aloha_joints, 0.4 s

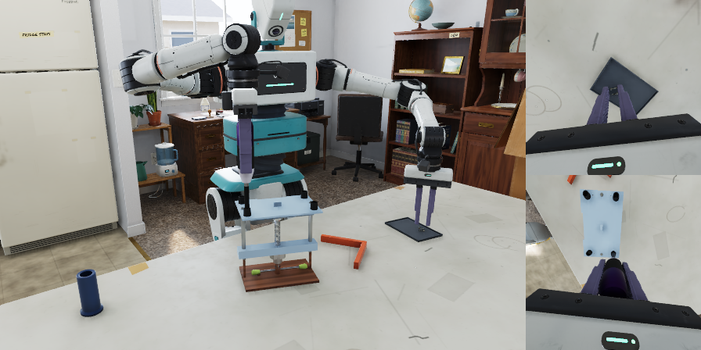R joints 99 47 -83 83 -86 104 -32, 517 -297 307, 0 0 -100, 93 -37 0, 37. L joints 74 47 -95 83 -99 72 -13, 501 298 42, -1 0 -100, -77 -64 1, 20. Torso joints 393. Base. Camera 1287 -646 542, -85 43 -29, 46 89 -2
[1.295, 0.826, -1.658, 1.448, -1.722, 1.265, -0.225, 0.15, 1.721, 0.824, -1.455, 1.452, -1.500, 1.809, -0.553, 0.29, 0.393, 0.000, 0.000, 0.000]

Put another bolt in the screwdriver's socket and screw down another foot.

[1.295, 0.823, -1.658, 1.444, -1.721, 1.266, -0.227, 0.15, 1.709, 0.827, -1.459, 1.454, -1.502, 1.798, -0.556, 0.21, 0.393, 0.000, 0.000, 0.000]
